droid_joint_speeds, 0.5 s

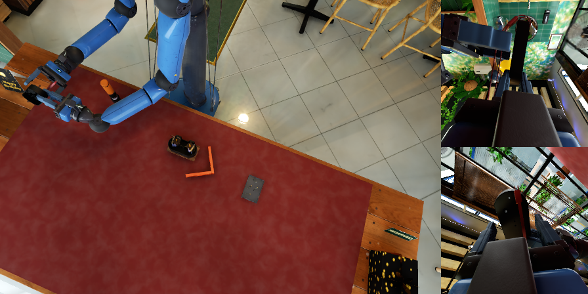R joints -10 -4 91 123 -26 16, 587 -46 234, 84 51 19, -28 69 -67, 84. L joints -2 6 85 104 -60 72, 578 13 270, 47 -86 22, 84 51 19, 23. Torso joints 707. Base. Camera 392 765 1154, -24 -20 -95, -78 62 7

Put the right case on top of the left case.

[-0.04, 0.11, -0.10, 0.03, 0.04, -0.03, 0.11, 0.00, 0.00, 0.00, 0.00, 0.00, 0.00, 1.00, 0.000, 0.000, 0.000, 0.000]
